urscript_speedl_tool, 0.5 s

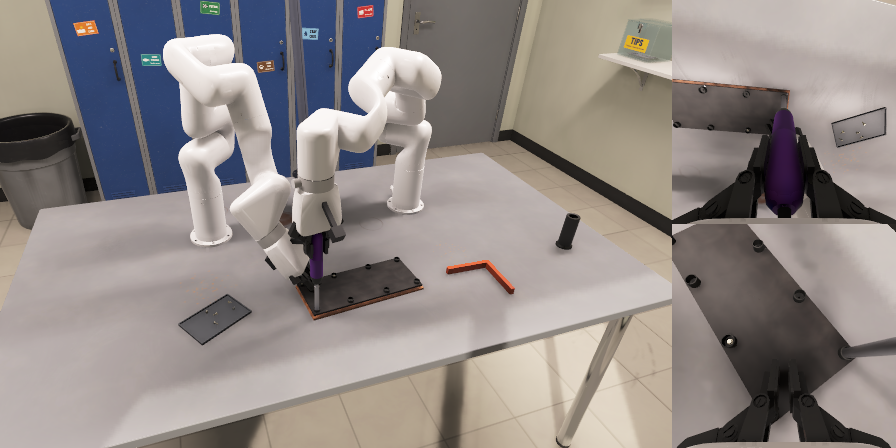R -49 772 941, 61 78 -12, -20 0 -98, 10. L -31 601 862, 0 100 0, -88 0 -48, 30. Camera 816, 1 54 84, 100 -2 0

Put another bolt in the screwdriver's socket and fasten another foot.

speedl(in_tool([0.000, 0.000, 0.000, 0.00, 0.00, 0.00]), a=5) # right
rq_move(226) # right
speedl(in_tool([-0.001, -0.001, 0.002, 0.00, 0.00, 0.00]), a=5) # left
rq_move(255) # left
